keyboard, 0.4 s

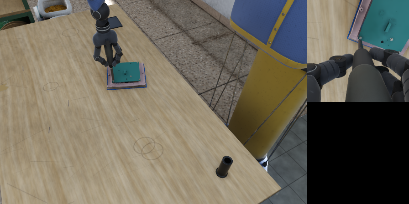R -208 755 927, 1 100 -1, 92 -1 40, 18, tips 0 -17 176, 15 28 177, -15 19 177. Base. Camera 1696, 1 75 66, 100 -1 0

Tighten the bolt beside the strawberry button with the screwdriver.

> a2 f5 w7 q1 x15
